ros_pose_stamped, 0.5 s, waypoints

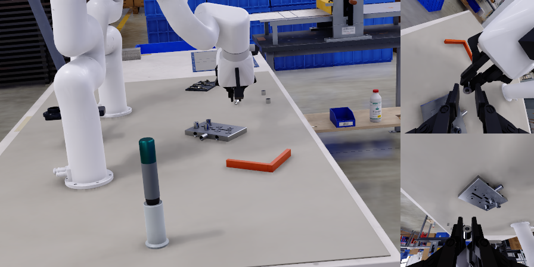R 473 -100 149, 0 50 -86, -100 0 1, 15. L 474 -50 155, 0 -87 -50, -71 -35 61, 28. Camera 347 -1870 588, 1 95 -30, 100 -3 -7
right_pose: {position: {x: 0.4727, y: -0.0997, z: 0.1486}, orientation: {x: -0.680, y: 0.685, z: 0.186, w: 0.182}}
right_gripper: {position: 0.0151}
left_pose: {position: {x: 0.4735, y: -0.0497, z: 0.1553}, orientation: {x: 0.799, y: -0.333, z: 0.190, w: 0.464}}
left_gripper: {position: 0.0282}

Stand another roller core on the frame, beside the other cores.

right_pose: {position: {x: 0.4727, y: -0.0998, z: 0.1486}, orientation: {x: -0.682, y: 0.685, z: 0.186, w: 0.178}}
right_gripper: {position: 0.0000}
left_pose: {position: {x: 0.4734, y: -0.0537, z: 0.1533}, orientation: {x: 0.799, y: -0.332, z: 0.193, w: 0.463}}
left_gripper: {position: 0.0001}
